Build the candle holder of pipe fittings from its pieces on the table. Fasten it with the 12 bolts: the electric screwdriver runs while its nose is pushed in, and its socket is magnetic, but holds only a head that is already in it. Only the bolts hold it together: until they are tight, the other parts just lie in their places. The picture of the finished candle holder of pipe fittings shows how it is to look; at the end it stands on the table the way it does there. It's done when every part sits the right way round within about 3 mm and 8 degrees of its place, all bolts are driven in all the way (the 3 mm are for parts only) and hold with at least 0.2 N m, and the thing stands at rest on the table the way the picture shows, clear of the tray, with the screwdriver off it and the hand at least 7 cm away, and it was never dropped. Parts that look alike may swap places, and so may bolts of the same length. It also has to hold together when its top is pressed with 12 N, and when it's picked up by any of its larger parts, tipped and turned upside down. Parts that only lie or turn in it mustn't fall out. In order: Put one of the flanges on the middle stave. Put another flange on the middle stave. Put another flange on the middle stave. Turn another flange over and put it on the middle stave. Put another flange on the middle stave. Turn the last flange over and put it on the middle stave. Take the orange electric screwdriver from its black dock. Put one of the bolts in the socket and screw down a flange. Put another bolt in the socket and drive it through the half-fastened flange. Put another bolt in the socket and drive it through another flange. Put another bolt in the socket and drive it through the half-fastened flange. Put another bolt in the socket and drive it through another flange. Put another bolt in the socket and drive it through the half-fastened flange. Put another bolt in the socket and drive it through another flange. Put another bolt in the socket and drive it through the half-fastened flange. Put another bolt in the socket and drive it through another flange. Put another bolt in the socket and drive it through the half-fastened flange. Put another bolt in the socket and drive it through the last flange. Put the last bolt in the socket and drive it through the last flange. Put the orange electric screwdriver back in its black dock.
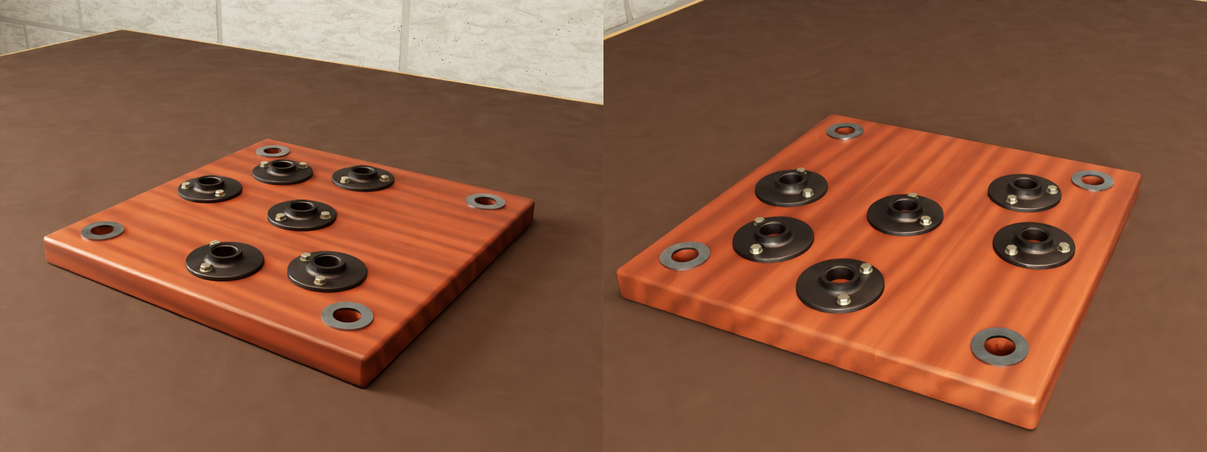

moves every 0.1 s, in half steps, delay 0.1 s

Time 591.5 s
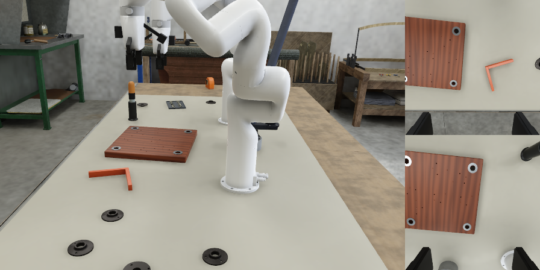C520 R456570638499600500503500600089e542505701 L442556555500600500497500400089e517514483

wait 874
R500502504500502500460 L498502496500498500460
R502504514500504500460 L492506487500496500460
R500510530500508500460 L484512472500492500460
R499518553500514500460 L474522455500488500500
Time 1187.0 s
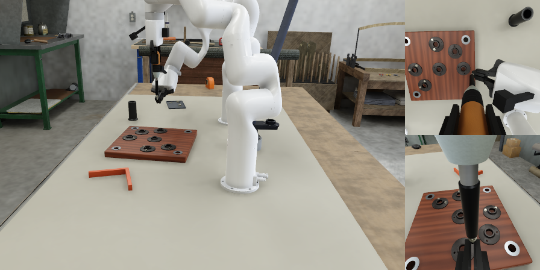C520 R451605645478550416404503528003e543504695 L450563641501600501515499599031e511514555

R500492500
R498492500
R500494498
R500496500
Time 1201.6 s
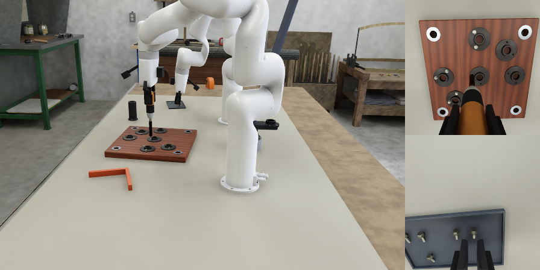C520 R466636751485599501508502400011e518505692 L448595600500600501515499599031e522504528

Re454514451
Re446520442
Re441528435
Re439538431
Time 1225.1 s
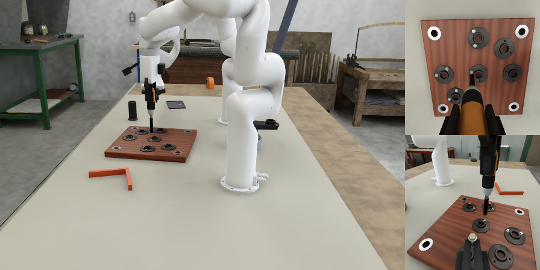C520 R448605645524536410403500475003e507509681 L449592600500600501515499599031e523503527

hold
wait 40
L498488500
L498474502
L498450514
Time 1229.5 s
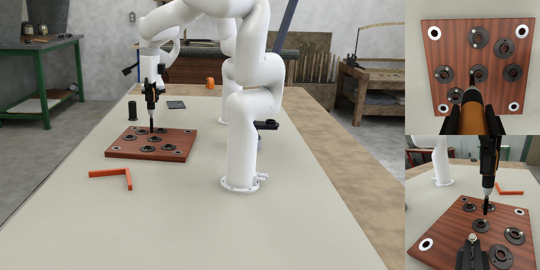C520 R448605645524536410403500475003e507509681 L449591600500600501515499599031e523503527

L500432528
L500424552
L502430568
L504436584498498498500
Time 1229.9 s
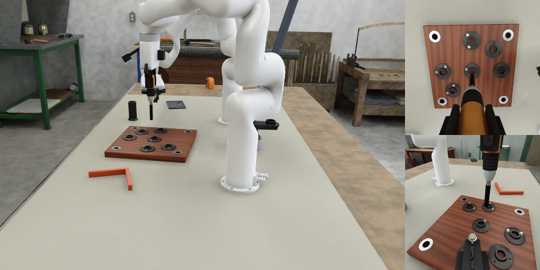C520 R448605645524536410403500475003e507509681 L449578606499600501515499599031e522504529

L501436591
L501440589
L503440586e475528574
L501452576
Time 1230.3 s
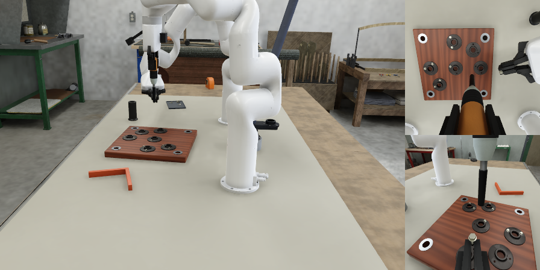C520 R448605645524536410403500475003e507509681 L450564625500600500514500599031e516507542

L502472568
L498496547
L500510528
L498510512
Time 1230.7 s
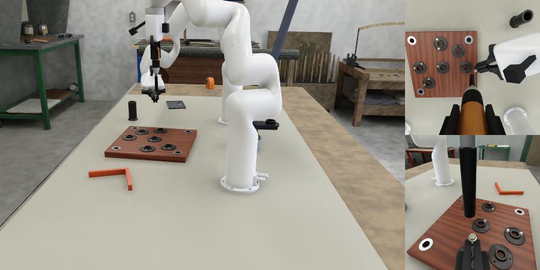C520 R448605645524536410403500475003e507509681 L450558639500600500514500599031e511514555

hold
hold
hold
hold
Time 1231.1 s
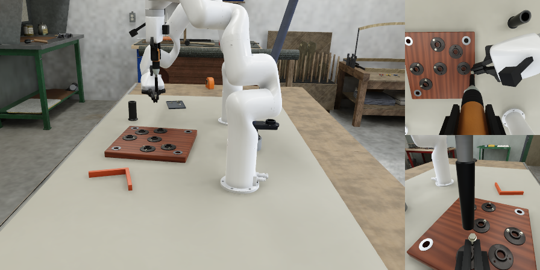C520 R448605645524536410403500475003e507509681 L450560641500600500514500599031e511514556

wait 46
R502498500
R504494500
R506490499500500498500
R506490497
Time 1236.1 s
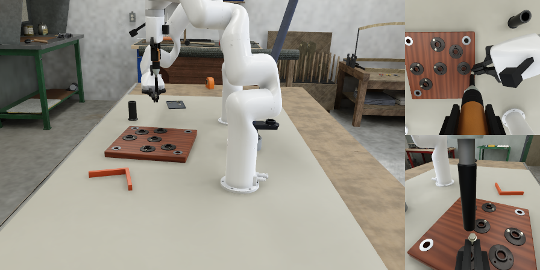C520 R448604645523536410403500475003e507508681 L450560641500600500514500599031e511514556

R504488498
R502490500
R500492500
R500494500
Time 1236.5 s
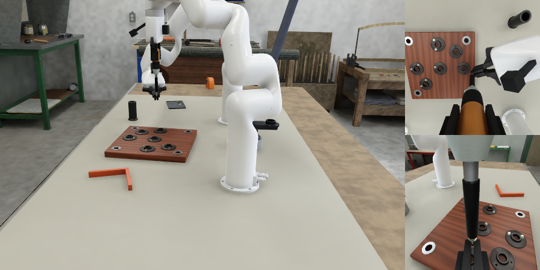C520 R449602644524536410403501475003e510507682 L450560641500600500514500599031e511514556

R500494500
R500494502
hold
R500498500
